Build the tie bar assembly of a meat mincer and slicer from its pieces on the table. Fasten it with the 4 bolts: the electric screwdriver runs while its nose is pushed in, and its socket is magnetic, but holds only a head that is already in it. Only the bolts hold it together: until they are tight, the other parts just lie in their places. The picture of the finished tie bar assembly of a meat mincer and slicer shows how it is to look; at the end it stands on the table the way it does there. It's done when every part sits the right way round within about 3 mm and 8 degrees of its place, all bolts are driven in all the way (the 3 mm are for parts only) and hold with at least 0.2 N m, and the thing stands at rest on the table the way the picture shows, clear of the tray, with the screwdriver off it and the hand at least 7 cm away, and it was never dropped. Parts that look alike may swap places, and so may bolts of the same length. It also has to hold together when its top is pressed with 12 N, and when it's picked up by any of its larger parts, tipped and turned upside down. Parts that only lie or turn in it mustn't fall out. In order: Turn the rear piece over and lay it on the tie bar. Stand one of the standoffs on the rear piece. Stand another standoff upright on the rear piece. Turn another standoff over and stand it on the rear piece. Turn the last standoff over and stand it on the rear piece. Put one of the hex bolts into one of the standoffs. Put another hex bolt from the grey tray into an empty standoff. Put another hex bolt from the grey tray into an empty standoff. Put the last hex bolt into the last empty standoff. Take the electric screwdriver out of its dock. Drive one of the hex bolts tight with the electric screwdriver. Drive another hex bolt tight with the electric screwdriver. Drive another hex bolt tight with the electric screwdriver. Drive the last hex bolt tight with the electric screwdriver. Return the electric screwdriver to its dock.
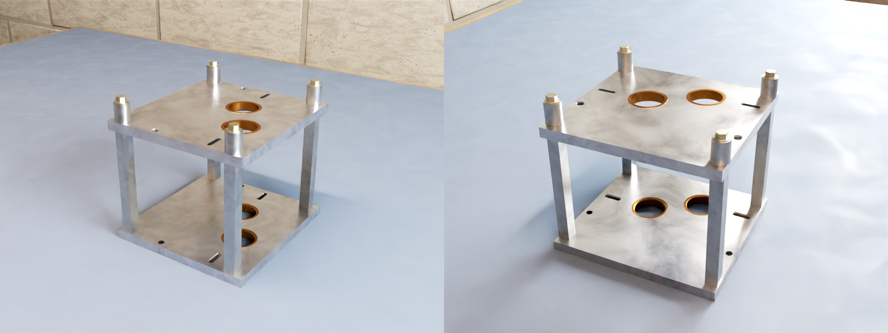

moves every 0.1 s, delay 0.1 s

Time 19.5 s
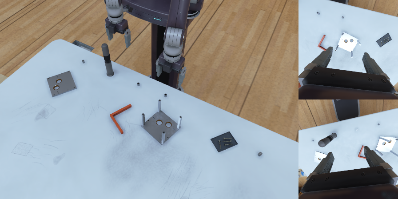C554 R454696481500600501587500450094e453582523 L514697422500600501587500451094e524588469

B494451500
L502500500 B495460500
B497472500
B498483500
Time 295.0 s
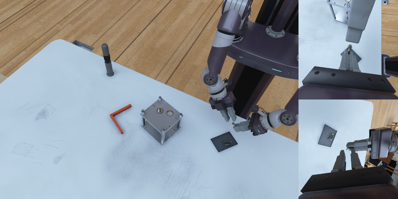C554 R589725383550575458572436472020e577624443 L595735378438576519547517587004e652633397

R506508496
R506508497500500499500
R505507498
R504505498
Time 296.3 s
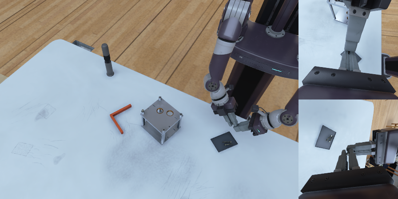C554 R593730380552575459571436472011e577629439 L595735378438576519547517587004e652632398

R501500501
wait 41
L501499500500500500514
L501499500500500500512
hold
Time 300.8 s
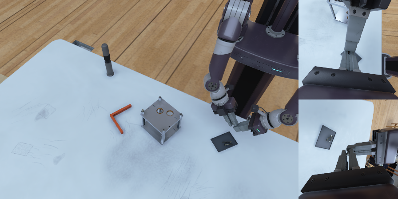C554 R593731380552575459571435472011e577629439 L595735378438576519547517587018e652632398

hold
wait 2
L500499501
R499497502
R497495503
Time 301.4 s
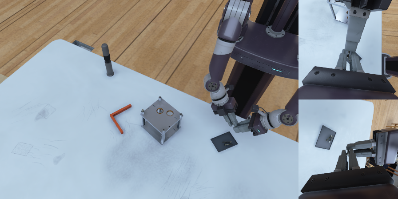C554 R592730380552575459571435472011e577629439 L595735378438576519547517587016e652632398

R493493505503502500500
R488491507508504499500 L501499501
R479489510513508499500 L504497500
R471490513516511499500 L508494498500501500500
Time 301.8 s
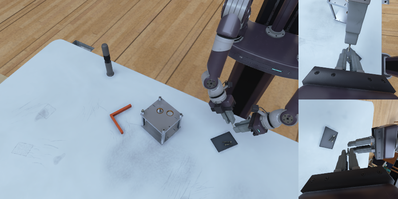C554 R587727383550579464568438461011e575624440 L596735377438576519547517587016e652632398

R463492515518514500500 L511491496499503500500
R457494516520516502500 L511488496496507499500
R452495517520518504500 L510489497493514498500e504493502
R450496517518519506500 L508493500490520497500
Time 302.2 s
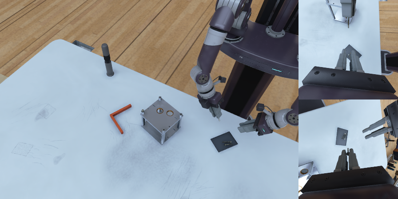C554 R572724388543586474559451435011e570620440 L599731376440578520554520582016e654629397

R450497516516520508500 L504500502486527496500
R451499516516520510500 L500507504484533496500
R453502515516521513500 L498514504484536496500
R457505514515521515500 L497519504484536497505
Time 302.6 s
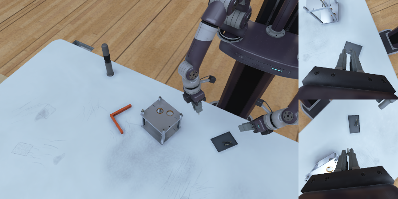C554 R548724396524596488537479409011e563617440 L600733377457586527586530540016e651630397

R465506512512518515500 L497522505484536498500
R473506509509515514500 L496524506484537498497
R484506506506510511500 L495525506485536499500
R492506504504506508500 L495526506485537500500
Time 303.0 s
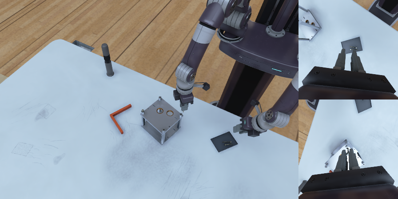C554 R536727399505600499518498402011e562618438 L598744379474593525594531482021e643636397

L496526505485537500500
L496526504486537500503
L495525503486537501500
L495523502486537501496
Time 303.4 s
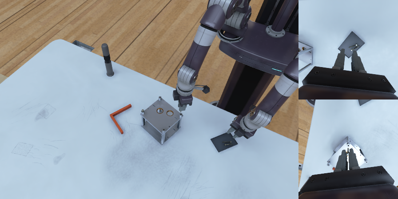C554 R535728400501600500516500401011e562618438 L596754380485597517572523435024e638643399

L496521502486536501500
L498519501487535501500
L499518500489530501500
L500516500492524501500
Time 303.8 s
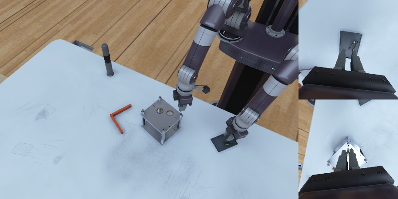C554 R535728400501600500516500401011e562618438 L594765380490599504523506403020e632651403

L501512500494516501500
L500508500496509501500
L501504501498504500500
hold
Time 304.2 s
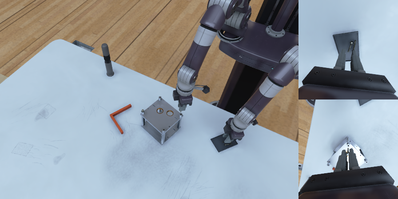C554 R535728400501600500516500401011e562618438 L594769380490599500506500400020e631654404

hold
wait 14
R501500500
R503502500
R504503499
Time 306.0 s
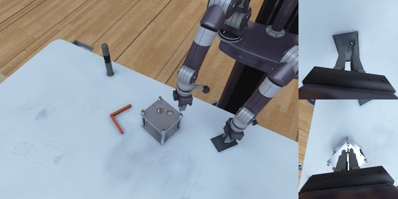C554 R535728400501600500516500401011e562619437 L594769380490599500506500400020e631654404

R503504500499501500500
R502504501
R501504501499500500500
R501504501
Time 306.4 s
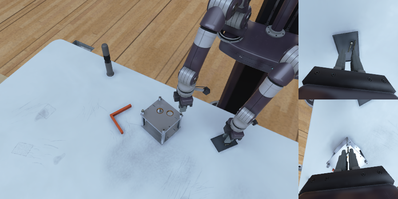C554 R536730400501600500515499401011e562620437 L594769380490599500506500400020e631654404

R501503500
R501503500
R501503500
R501504501
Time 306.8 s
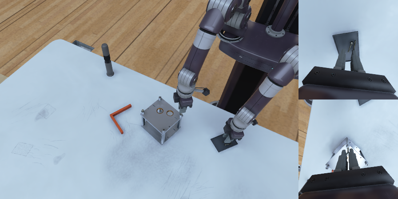C554 R536732400501600499516499401011e562621436 L594769380490599500506500400020e631654404

R501504501
R501504501
R502504501
R502504501
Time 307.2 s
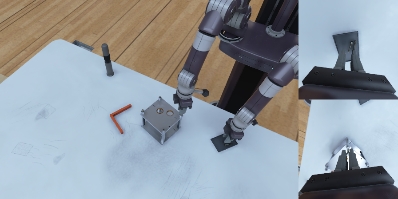C554 R536735400501600499516499401011e561623436 L594769380490599500506500400020e631654404

R501503501
R500503501
R501504501
R501504501
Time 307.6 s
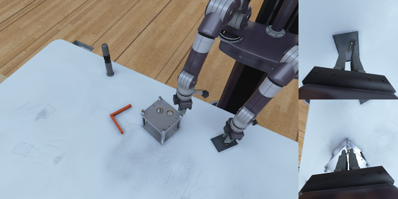C554 R536736400501600499516499401011e561623435 L594769380490599500506500400020e631654404

R501504500
R501504500
R501504501
R501503501
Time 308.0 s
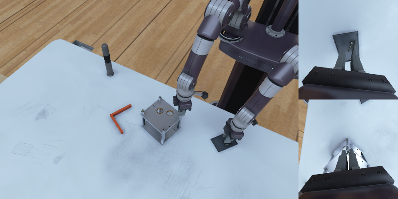C554 R536739400501600499516499401011e560625434 L594769380490599500506500400020e631654404

R501502500
R501501500
R501501501
R501501501
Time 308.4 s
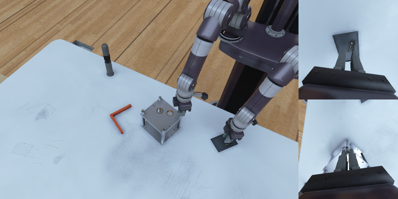C554 R536740400501600499516499401011e560626434 L594769380490599500506500400020e631654404

R501501501
R501501500
R501502500
R501499501
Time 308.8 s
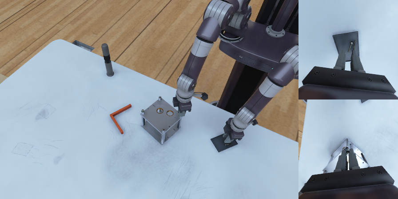C554 R536741400501600499516499401011e560627434 L594769380490599500506500400020e631654404

hold
hold
hold
hold
